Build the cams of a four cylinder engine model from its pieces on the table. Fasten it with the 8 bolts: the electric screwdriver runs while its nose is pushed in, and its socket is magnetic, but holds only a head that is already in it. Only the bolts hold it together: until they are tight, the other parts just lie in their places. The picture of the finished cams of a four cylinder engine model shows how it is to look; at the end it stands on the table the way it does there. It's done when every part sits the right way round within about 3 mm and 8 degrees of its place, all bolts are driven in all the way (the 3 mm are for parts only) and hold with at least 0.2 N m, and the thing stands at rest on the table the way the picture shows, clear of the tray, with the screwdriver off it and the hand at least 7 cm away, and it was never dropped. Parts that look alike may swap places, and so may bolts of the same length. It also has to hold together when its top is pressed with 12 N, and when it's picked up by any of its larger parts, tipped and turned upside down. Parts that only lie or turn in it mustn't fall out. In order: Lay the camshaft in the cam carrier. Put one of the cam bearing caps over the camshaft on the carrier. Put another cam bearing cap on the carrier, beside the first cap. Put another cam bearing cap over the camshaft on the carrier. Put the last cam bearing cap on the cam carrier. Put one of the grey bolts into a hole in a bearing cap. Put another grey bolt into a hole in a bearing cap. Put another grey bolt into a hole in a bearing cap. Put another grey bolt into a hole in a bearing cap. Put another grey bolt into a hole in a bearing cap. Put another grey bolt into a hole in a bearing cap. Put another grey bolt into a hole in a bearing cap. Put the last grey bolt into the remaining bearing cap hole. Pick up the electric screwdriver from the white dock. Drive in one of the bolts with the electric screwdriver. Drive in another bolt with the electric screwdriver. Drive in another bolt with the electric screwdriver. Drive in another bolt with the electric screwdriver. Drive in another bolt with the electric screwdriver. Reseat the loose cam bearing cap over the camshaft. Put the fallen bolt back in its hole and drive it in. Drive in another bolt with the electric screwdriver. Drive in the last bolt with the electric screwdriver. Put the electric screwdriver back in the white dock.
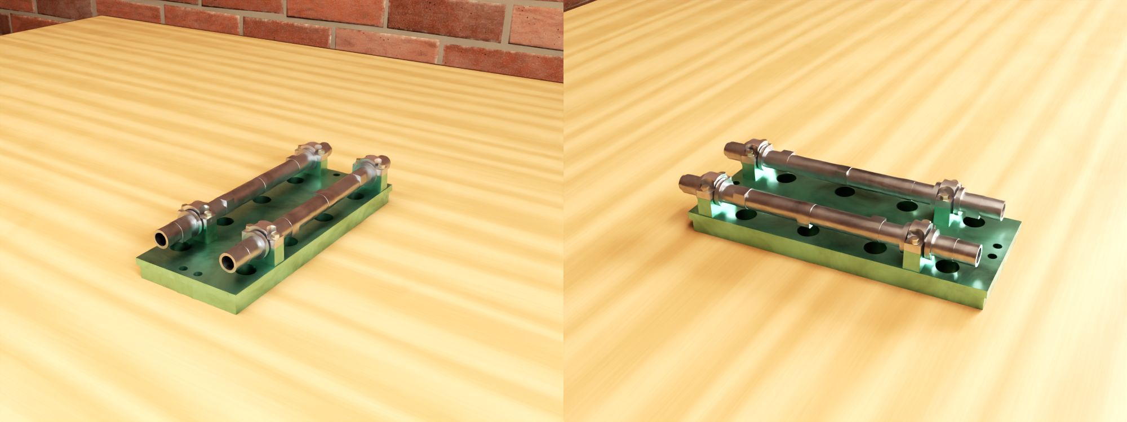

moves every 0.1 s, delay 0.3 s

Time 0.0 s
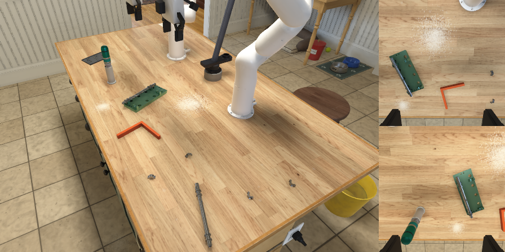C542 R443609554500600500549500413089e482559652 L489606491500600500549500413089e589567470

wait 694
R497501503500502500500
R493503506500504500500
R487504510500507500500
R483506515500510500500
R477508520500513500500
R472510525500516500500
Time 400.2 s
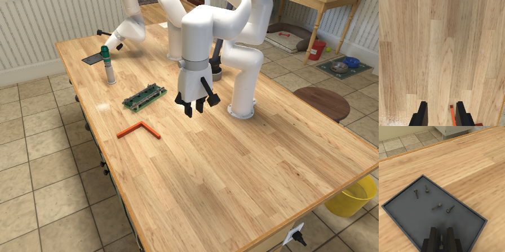C542 R369692636426567500500500600011e439575628 L507635414500600500417500445034e567559502

R500501499
R500501500500500500489
hold
R500501500
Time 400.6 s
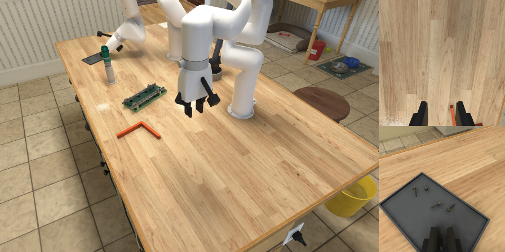C542 R369694636426567500500500600011e436578628 L507635414500600500417500445034e567559502

hold
hold
hold
hold
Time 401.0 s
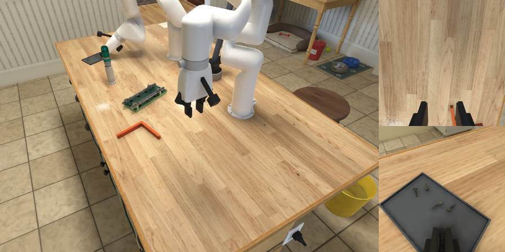C542 R369694636426567500500500600006e436578628 L507635414500600500417500445034e567559502

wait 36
R500500500
R501498500
R499494498499500500500
R495490495499499499500
R492488489498499498500
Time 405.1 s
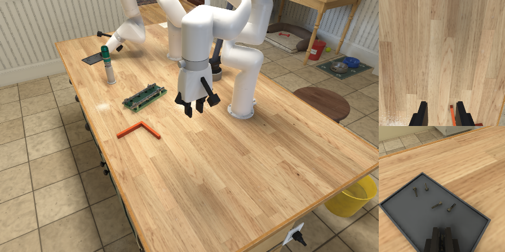C542 R369694636426567500500500600006e436578628 L507635414500600500417500445034e567559502

R487484483496500497500
R483483475495500495500
R479482469494500494500
R479483463494500493500
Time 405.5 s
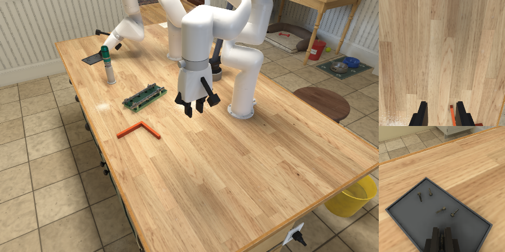C542 R367690634427568498499502600006e441574629 L507635414500600500417500445034e567559502

R480483459493500492500
R482485456493499492500
R486487457494500492500
R489488453494500491500
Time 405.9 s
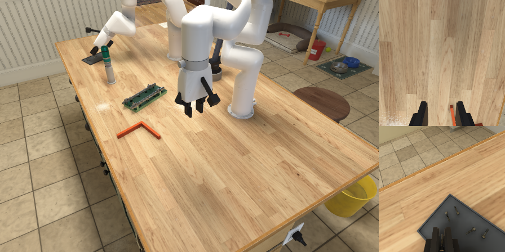C542 R358683621432573492500510599006e450568629 L507635414500600500417500445034e567559502

R492489452494500491500
R495489453494500491500
R499491452494500491500
R502492452494500491500
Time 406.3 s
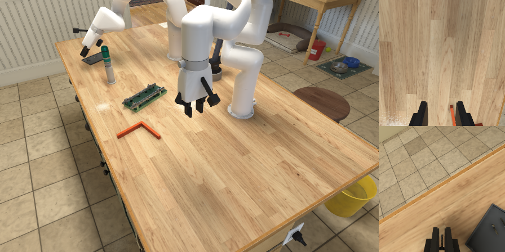C542 R352678601442580484501520598006e453566629 L507635414500600500417500445034e567559502

R505493452495500490500
R507492451495501489500
R511493452496501490500
R514495453496501490500
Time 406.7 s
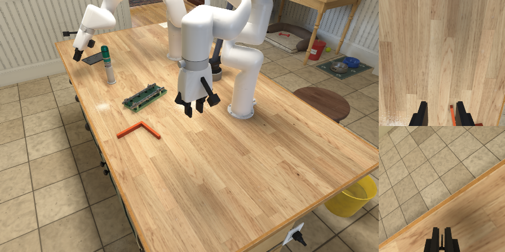C542 R350673580453585477505529596006e453567628 L507635414500600500417500445034e567559502

R517496453496500489500
R520496454497500488500
R523498455497501488500
R525498457497501488500
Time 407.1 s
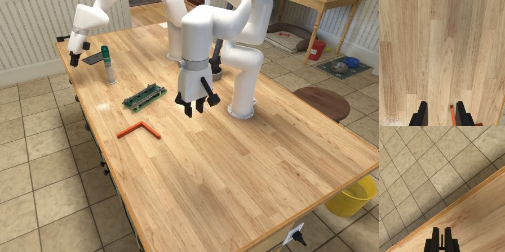C542 R355671559466590471512534593006e451569623 L507635414500600500417500445034e567559502

R527498460498501487500
R530499462499501487500
R535501463499500486500
R537501466500500486500
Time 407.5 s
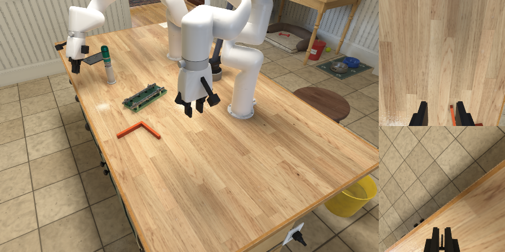C542 R364670539483593467519536591006e449571618 L507635414500600500417500445034e567559502

R538502469500501485500
R541504472501501485500
R542506476502501484500
R545506479503500483500
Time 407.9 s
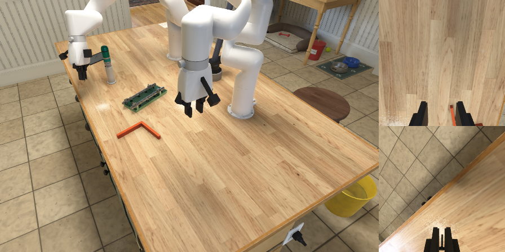C542 R379670522502594466527532591006e447574613 L507635414500600500417500445034e567559502

R546508485504500483500
R545511491505500484500
R543513497506500485500
R539515501506500486500
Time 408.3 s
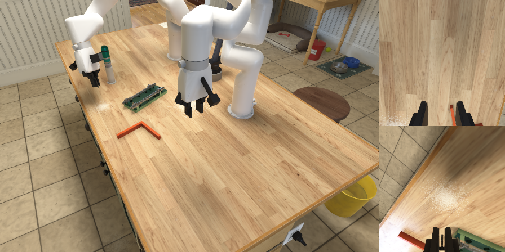C542 R397672511524592468535522591006e445578608 L507635414500600500417500445034e567559502

R531517503505500489500e493508497
R522517503504500492500
R514516503502500495500
R508510500501500497500
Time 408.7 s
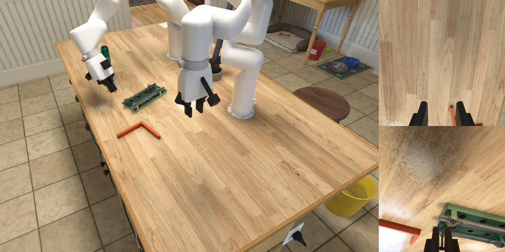C542 R416677509544586475539507592006e444581605 L507635414500600500417500445034e567559502

R503508500
R500504500
R499502500
hold
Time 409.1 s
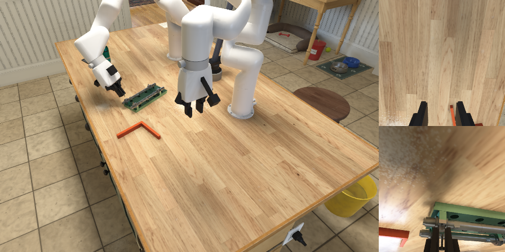C542 R424684510552583479539499592006e441584604 L507635414500600500417500445034e567559502

hold
hold
hold
hold
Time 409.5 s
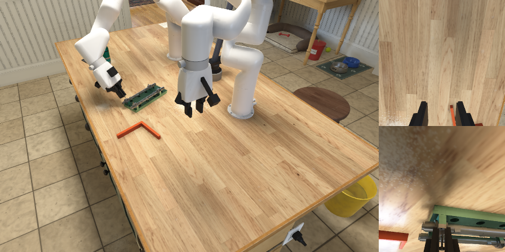C542 R424685510552583479539499592006e441585603 L507635414500600500417500445034e567559502

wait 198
R499500500499500501500
R499501500497500502500
R499503500496500502500
R500505500
R500505500
R500506501
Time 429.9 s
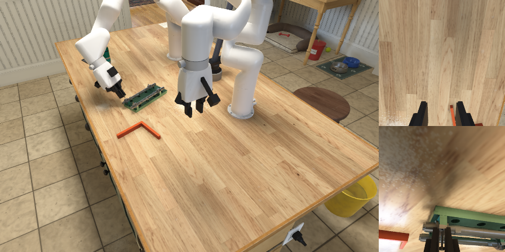C542 R423685510551583477539502592006e441584604 L507635414500600500417500445034e567559502

R500505501
R500505501
hold
R500504501
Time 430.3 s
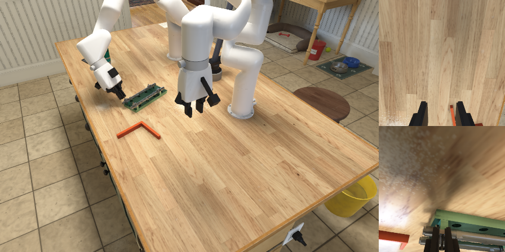C542 R423687509550583475539504592006e441584604 L507635414500600500417500445034e567559502

R501503501
hold
R501502501
R501502502
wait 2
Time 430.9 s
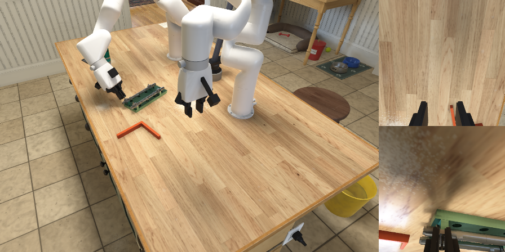C542 R423687509550583475539504592006e441584604 L507635414500600500417500445034e567559502

R500501501
R499501500
R499502500
R500502500
